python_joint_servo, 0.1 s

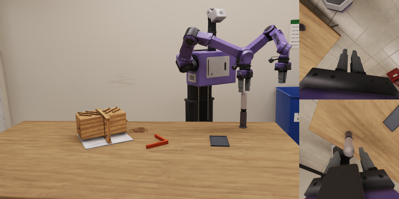R joints 135 18 50 102 -28 -77 66, 464 -56 1001, 1 0 -100, 26 -97 1, 56. L joints 155 41 26 112 -28 -81 59, 461 259 1022, 0 0 -100, 0 100 0, 14. Torso joints 729. Base. Camera 1759 -1226 1324, -90 38 -21, 39 92 -4
right.servo_j([2.357, 0.307, 0.879, 1.779, -0.481, -1.341, 1.154])
right.gripper.move(0.056)
left.servo_j([2.700, 0.722, 0.449, 1.953, -0.491, -1.409, 1.034])
left.gripper.move(0.014)
torso.move(0.729)
base.move(0.000, 0.000, 0.000)

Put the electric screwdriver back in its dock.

right.servo_j([2.416, 0.312, 0.905, 1.738, -0.379, -1.445, 1.153])
left.servo_j([2.701, 0.723, 0.448, 1.953, -0.491, -1.410, 1.034])
